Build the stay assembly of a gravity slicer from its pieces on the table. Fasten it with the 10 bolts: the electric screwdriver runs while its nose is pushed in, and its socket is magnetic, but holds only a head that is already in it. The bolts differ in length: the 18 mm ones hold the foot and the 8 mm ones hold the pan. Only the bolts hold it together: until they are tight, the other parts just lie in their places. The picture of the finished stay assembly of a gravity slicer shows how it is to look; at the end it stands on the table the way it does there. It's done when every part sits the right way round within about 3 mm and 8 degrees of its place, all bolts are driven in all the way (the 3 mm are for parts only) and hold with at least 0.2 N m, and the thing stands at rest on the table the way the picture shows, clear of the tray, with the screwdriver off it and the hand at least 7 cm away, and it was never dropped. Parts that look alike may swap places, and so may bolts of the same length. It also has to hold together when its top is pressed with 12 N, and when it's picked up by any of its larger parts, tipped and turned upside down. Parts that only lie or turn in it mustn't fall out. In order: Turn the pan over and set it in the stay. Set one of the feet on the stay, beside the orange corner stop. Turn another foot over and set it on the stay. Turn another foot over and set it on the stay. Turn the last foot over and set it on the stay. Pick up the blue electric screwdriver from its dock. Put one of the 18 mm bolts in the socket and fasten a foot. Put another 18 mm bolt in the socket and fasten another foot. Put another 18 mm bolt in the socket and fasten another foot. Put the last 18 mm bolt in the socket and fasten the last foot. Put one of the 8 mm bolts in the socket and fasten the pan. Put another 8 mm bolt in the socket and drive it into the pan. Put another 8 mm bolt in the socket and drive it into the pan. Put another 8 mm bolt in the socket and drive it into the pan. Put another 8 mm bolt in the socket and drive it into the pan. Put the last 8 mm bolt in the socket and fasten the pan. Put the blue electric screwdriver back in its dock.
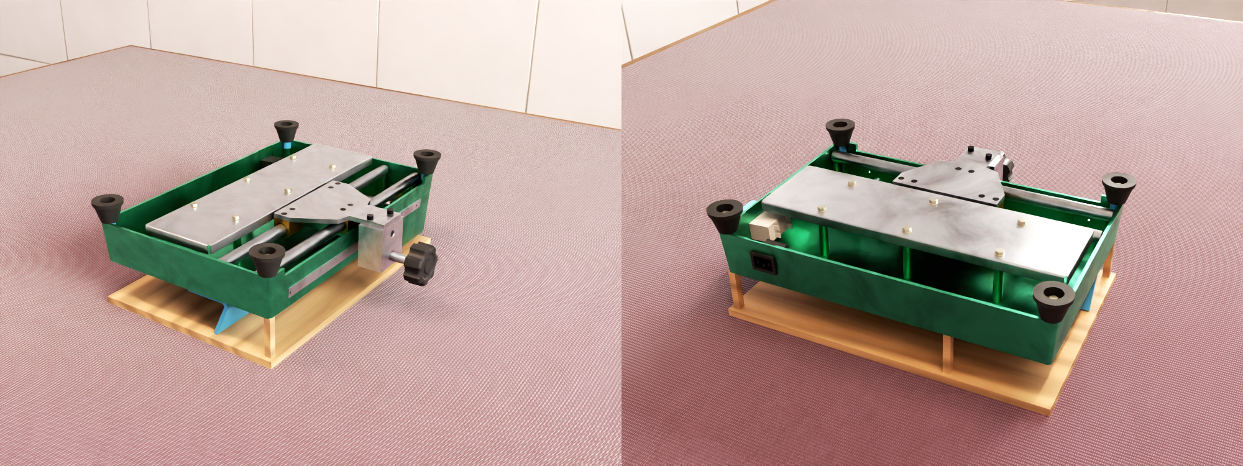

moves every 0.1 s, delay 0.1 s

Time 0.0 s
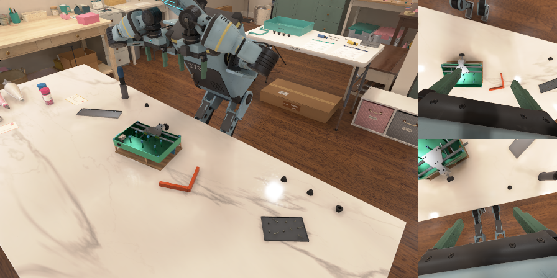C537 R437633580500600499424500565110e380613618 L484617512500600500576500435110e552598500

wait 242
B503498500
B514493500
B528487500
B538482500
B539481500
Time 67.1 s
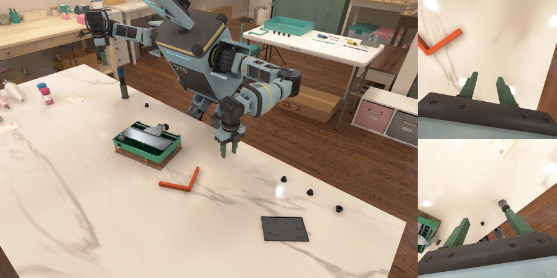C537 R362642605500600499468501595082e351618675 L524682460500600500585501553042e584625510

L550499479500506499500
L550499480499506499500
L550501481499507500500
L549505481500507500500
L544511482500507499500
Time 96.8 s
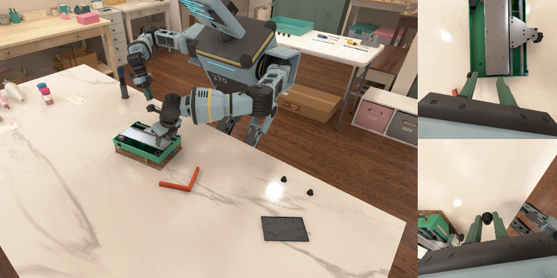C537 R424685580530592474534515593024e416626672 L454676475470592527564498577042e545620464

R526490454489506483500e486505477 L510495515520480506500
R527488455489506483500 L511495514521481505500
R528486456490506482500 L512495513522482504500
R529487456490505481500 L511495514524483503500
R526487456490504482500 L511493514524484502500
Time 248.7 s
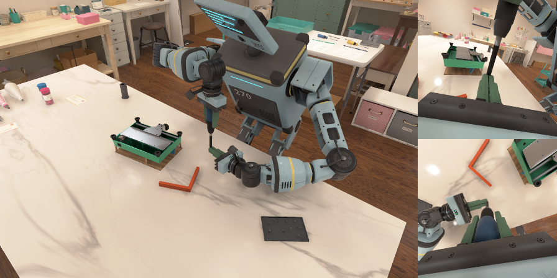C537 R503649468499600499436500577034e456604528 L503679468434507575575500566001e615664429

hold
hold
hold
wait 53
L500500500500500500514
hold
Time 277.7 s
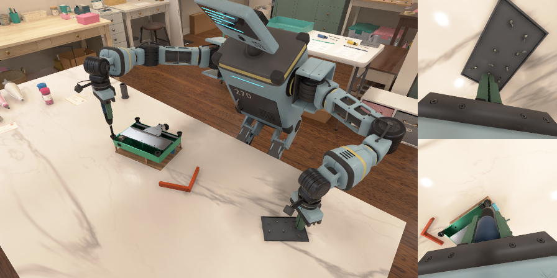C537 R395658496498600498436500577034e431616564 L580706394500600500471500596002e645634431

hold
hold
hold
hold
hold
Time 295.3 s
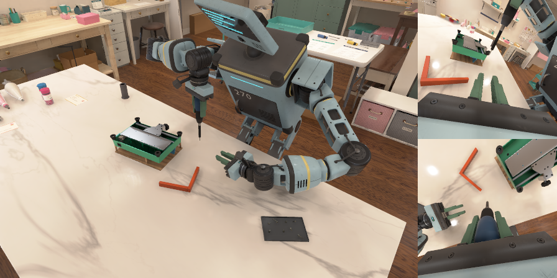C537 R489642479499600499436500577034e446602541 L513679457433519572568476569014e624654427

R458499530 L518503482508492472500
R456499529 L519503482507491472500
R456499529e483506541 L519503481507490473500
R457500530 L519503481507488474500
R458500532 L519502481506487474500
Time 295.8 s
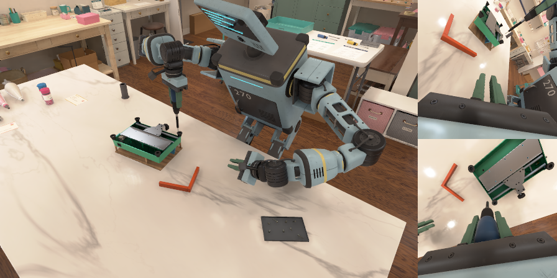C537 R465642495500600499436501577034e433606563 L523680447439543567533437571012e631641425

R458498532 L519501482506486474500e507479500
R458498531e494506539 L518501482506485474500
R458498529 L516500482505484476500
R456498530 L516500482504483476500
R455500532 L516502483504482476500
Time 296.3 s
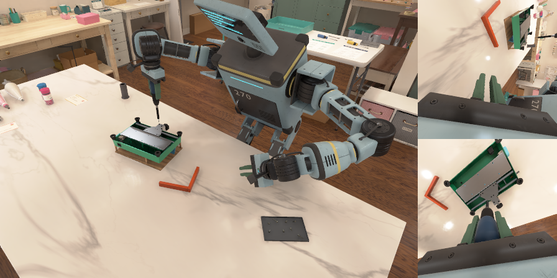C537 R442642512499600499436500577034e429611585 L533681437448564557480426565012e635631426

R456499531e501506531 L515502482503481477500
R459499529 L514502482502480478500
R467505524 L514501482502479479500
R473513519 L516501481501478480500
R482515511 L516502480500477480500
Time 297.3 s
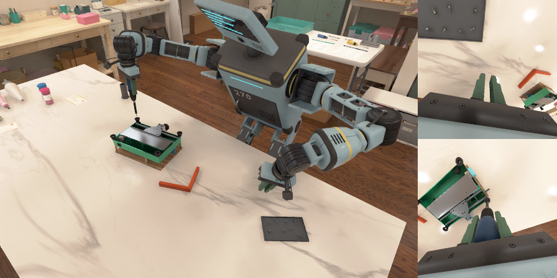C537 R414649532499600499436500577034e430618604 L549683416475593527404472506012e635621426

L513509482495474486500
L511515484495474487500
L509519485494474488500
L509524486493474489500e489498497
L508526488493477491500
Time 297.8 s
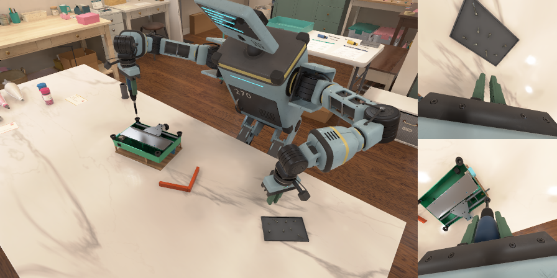C537 R414649532499600499436500577034e430617604 L556689406491599510409495459012e633619426

R500499500 L507525490494481493500
L505521495497489495500
L502515499
L500508500
hold
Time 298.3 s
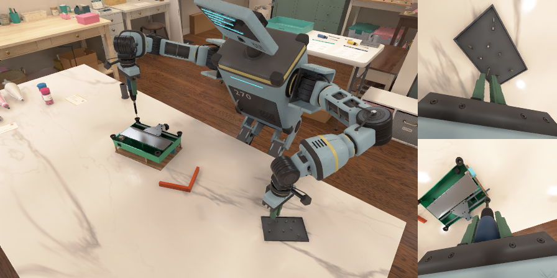C537 R414649532499600499436500577034e430618604 L558701402501600501424501436012e628620424

hold
hold
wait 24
R500500500 L501501499499499500500
R500501500 L502502498
R500504500 L504503496500498501500
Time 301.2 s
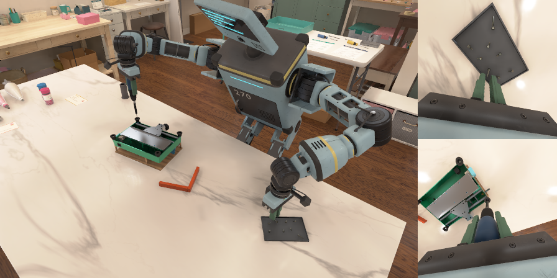C537 R414649532499600499436500577034e430618604 L559702402501600500424501435012e628620424

R500507501 L505505494500497501500
R501507501 L504506494
R501506500 L503506497500498500500
R500504500 L501505499
R500502500 L501504499
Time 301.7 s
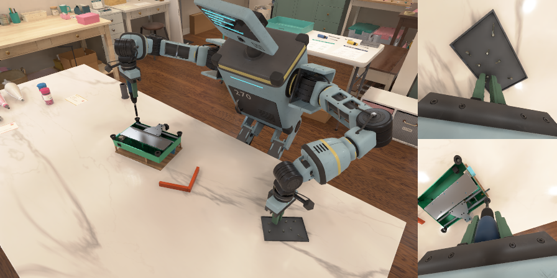C537 R415652532499600499436500577034e430619605 L560705399500600500426500433012e629622424

R500501500 L500503499
R499501499
L500501500
hold
hold
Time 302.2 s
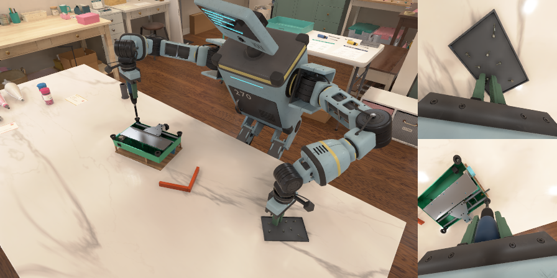C537 R414653532499600499436500577034e429619605 L561706399500600500426500432012e629622424

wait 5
R500500499
R500498499
R499498499
hold
hold
R501499500
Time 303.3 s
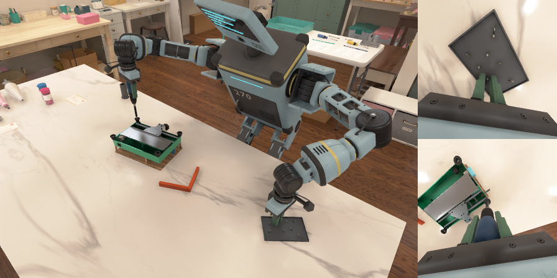C537 R414653532499600499436500577034e429619604 L561706399500600500426500432012e629622424

R501500500
hold
R500501500
hold
hold
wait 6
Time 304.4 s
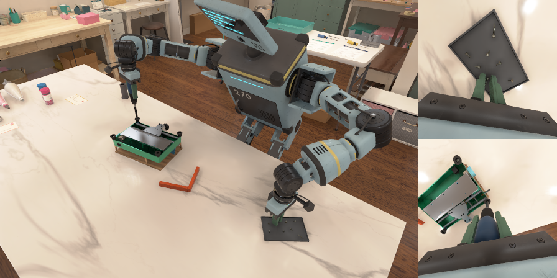C537 R414653532499600499436500577034e429619605 L561706399500600500426500432012e629622424

hold
R500500500
R500502500
R500503500
R500503500
R500503500
R500503501
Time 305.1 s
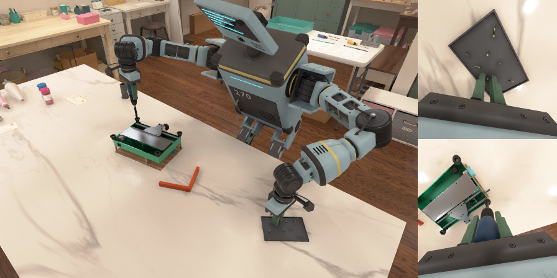C537 R414655532499600499436500577034e429620605 L561706399500600500426500432012e629622424

hold
R500500500
R500500499
hold
R499500499
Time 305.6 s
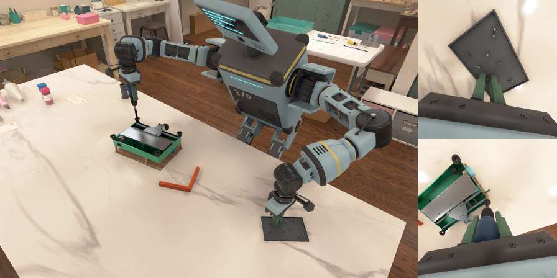C537 R414656532499600499436500577034e429620605 L561706399500600500426500432012e629622424

hold
R500501499
R501501500
R502500500
R501500501
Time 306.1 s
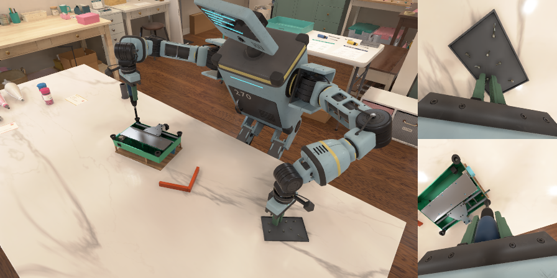C537 R414656532499600500436500577034e429620605 L561706399500600500426500432012e629622424

R500500502
hold
R499500501
R499500499
hold
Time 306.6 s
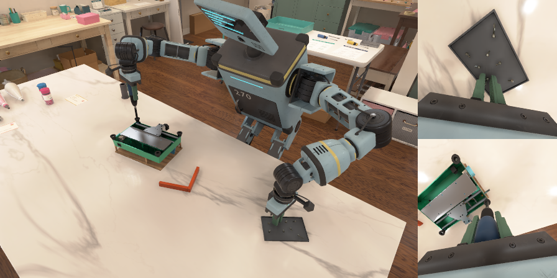C537 R414656532499600499436500577034e430620606 L561706399500600500426500432012e629622424

hold
R500501500
hold
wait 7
L500501500500500500495
hold
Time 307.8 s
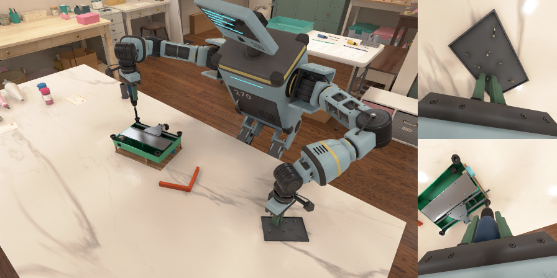C537 R414656532499600499436500577034e430620605 L561706399500600500426500432011e629622424

L499501499500500500497
hold
hold
L500500500
L500499499
L503498496
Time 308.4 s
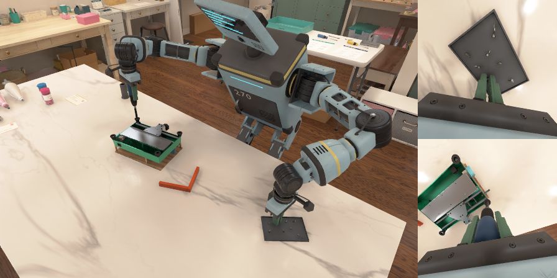C537 R414656532499600499436500577034e430620605 L561706399500600500426500432006e628622424

L506498492
L506500493
hold
hold
hold
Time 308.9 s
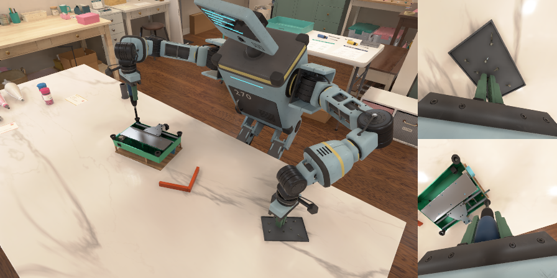C537 R414656532499600499436500577034e430620605 L563706396500600500426500432006e630622424

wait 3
L500501500500500500506
hold
L500500500
L499498500
L499497500
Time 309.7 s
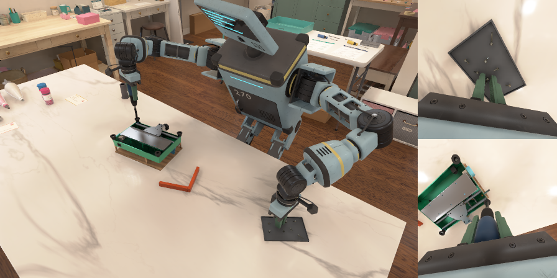C537 R414656532499600499436500577034e430620605 L563706396500600500426500432012e630623424

L498493501
L497489503
L495492504
L494497505
L495500504
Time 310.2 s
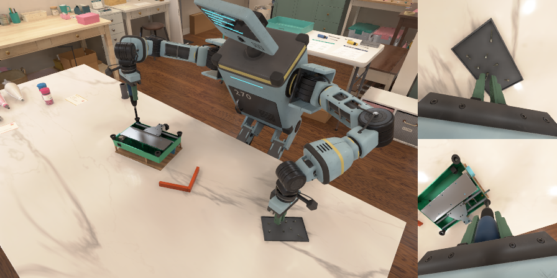C537 R414656532499600499436500577034e430620605 L561702397500600500426500432012e630621424

Le498497500
R500501500
L500500500500500501496
hold
L500500499500500500500
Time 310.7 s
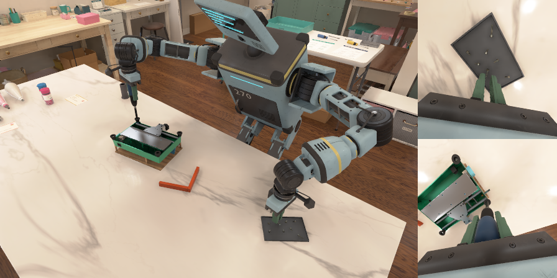C537 R414656532499600499436500577034e430620605 L560702399500600500426500432011e629621424

hold
L500500500
hold
hold
hold
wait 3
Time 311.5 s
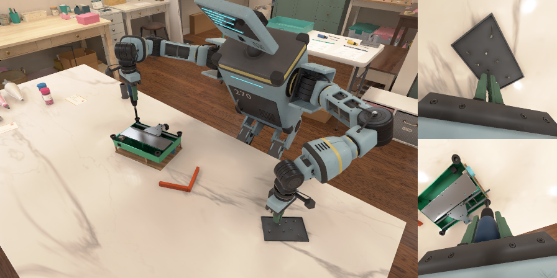C537 R414656532499600499436500577034e430620605 L560702398500600500426500432006e629621424

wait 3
L500501500500498500500
L500503500500496500500
L500505500500494500500
L500506500500494499500
L500506500500495499500
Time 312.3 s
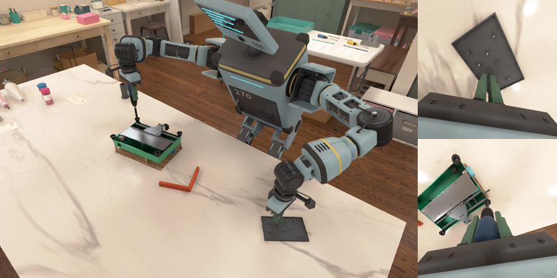C537 R414656532499600499436500577034e430620605 L560703398500600500430500428006e629621424

L500505500
L500504500
L500504500
hold
L500501500
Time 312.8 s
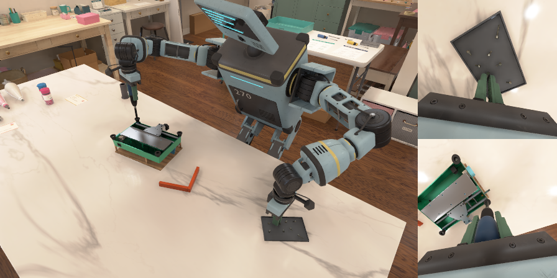C537 R414656532499600499436500577034e430620605 L560706398500600500433500425006e628622424

hold
hold
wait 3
L500501500500500500494
hold
hold
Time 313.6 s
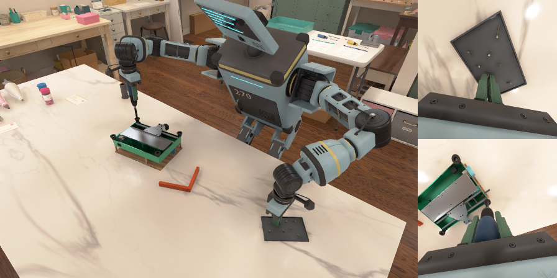C537 R414656532499600499436500577034e430620605 L560706398500600500433500425002e628622424

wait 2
R500502500
R501503500
R501504500
R500504500
R500504500
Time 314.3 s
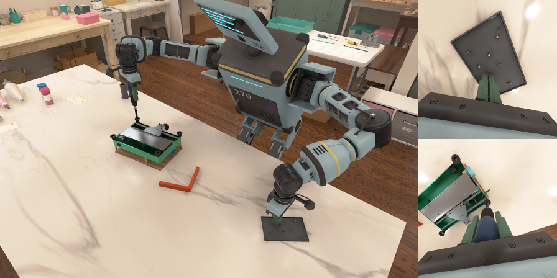C537 R414656532498600499436500577034e430620606 L560706398500600500433500425002e628622424

R500504500
hold
hold
hold
R500504500
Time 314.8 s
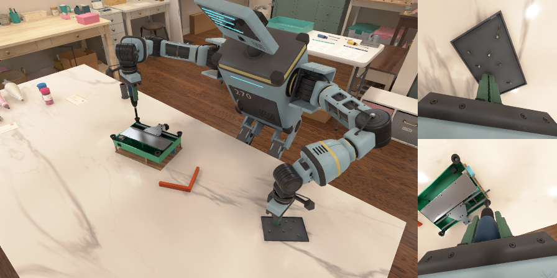C537 R414656532498600499436500577034e430620606 L560706398500600500433500425002e628622424

hold
hold
hold
R500504500
hold
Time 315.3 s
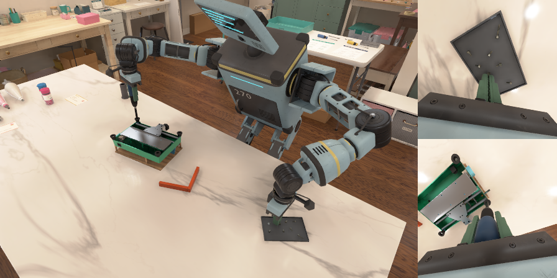C537 R414657532498600499436500577034e430620606 L560706398500600500433500425002e628622424

hold
hold
hold
hold
hold
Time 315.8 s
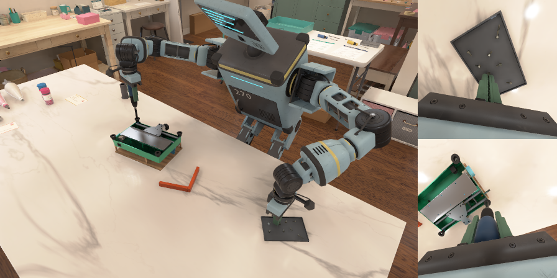C537 R414657532498600499436500577034e430620606 L560706398500600500433500425002e628622424

hold
hold
hold
hold
hold
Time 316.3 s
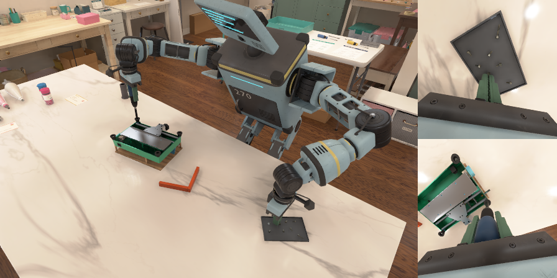C537 R414657532498600499436500577034e430620606 L560706398500600500433500425002e628622424

hold
R500503501
hold
R500504500
hold
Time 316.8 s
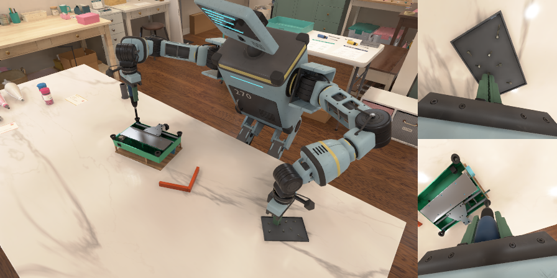C537 R414657532498600498436500577034e430620606 L560706398500600500433500425002e628622424

R499504500
hold
hold
R499504500
hold
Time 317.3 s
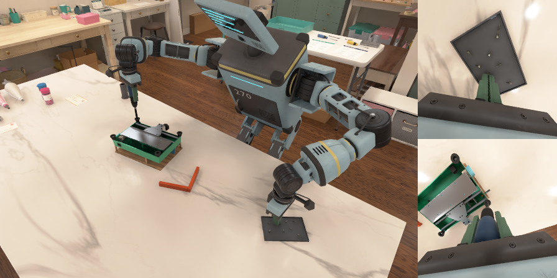C537 R414657532499600499436500577034e430621606 L560706398500600500433500425002e628622424

hold
R500503499
hold
R500504500
hold
